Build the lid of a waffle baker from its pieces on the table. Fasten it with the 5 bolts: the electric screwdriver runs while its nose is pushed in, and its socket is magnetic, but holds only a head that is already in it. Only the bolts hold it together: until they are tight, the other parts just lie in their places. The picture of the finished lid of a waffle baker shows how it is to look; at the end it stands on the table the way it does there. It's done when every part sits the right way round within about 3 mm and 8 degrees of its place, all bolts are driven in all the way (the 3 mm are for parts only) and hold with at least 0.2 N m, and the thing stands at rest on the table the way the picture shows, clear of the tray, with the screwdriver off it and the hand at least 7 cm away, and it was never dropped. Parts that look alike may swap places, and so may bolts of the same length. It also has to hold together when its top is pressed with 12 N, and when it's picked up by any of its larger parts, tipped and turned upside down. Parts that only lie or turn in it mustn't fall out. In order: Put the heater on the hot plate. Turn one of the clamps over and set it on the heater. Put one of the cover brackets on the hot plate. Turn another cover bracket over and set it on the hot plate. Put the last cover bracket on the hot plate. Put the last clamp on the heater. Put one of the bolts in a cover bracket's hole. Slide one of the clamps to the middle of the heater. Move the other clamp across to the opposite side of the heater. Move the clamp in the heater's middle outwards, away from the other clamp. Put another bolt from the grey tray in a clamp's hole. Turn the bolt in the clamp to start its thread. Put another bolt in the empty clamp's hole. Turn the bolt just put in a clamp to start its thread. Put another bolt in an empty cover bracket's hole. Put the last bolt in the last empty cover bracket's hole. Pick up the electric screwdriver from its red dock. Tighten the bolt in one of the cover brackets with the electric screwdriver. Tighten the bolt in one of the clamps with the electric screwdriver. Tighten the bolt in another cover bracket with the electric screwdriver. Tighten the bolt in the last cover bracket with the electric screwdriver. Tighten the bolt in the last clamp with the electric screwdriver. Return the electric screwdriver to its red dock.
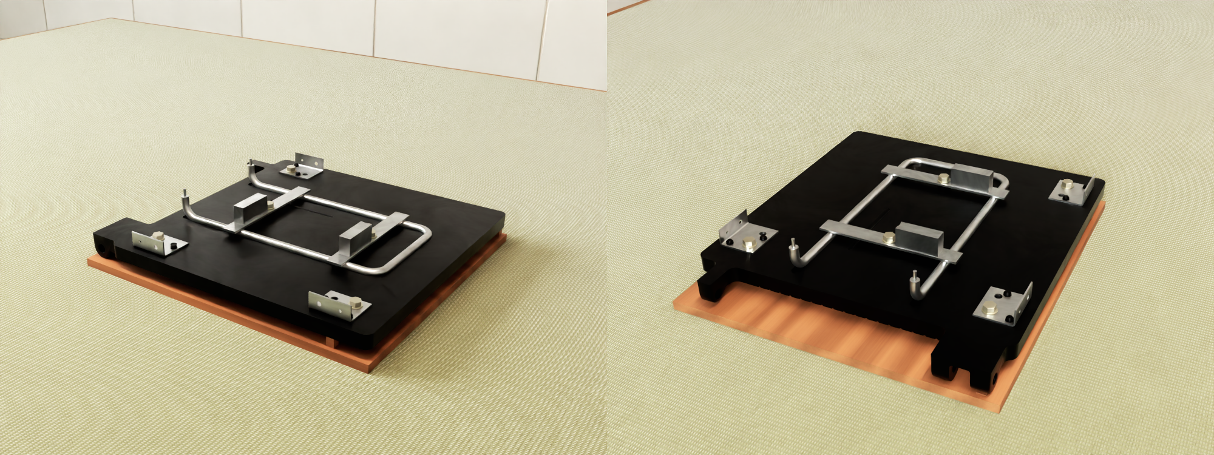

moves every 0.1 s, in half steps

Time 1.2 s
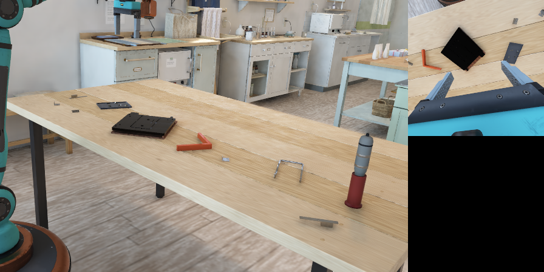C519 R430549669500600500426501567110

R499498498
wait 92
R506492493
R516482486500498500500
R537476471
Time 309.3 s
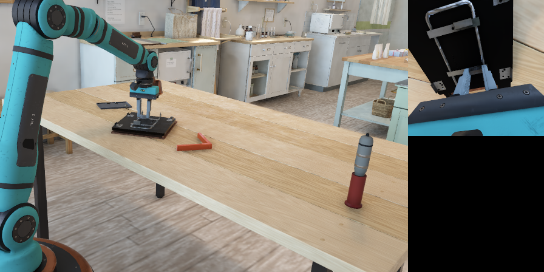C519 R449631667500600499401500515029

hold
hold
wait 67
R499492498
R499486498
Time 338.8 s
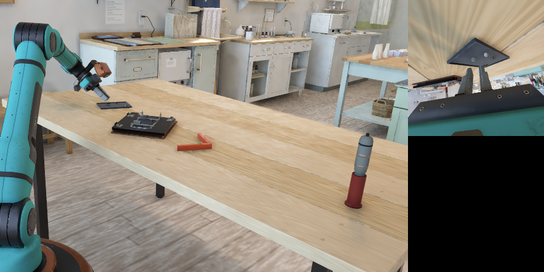C519 R398630728575564486518500598015

hold
hold
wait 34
R501500498
R501514498
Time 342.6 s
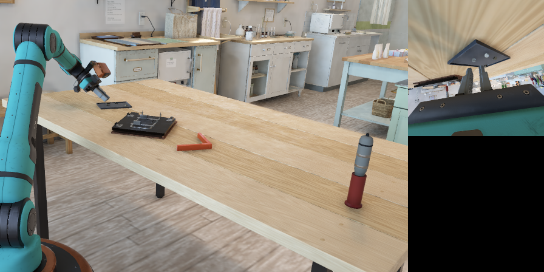C519 R398631728576564485518501598015

R501526498
R501528498
R499520498
R499510498
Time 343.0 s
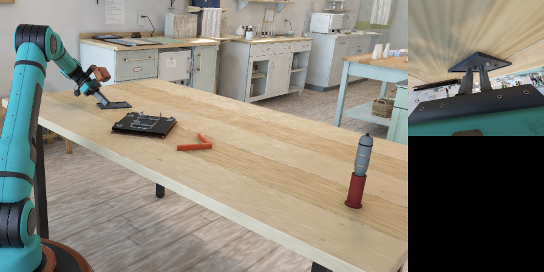C519 R398636728576564485518501598015

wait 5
R501498496
R503498497
hold
hold
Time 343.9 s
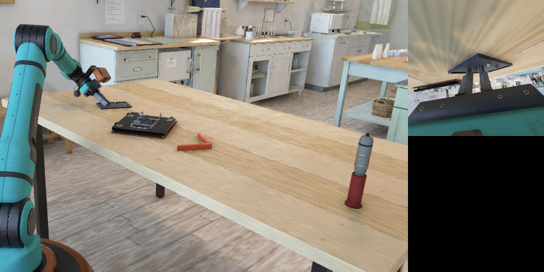C519 R398636728576564485518501598015

hold
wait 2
R501498496500500500485
hold
hold
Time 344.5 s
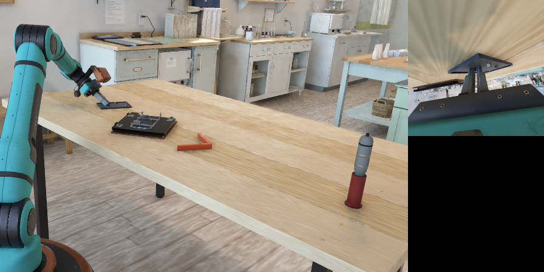C519 R398636728576563485518501598006

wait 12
R501490498501500502500
R501480496
R505462489503500511500
R512444479504500524500
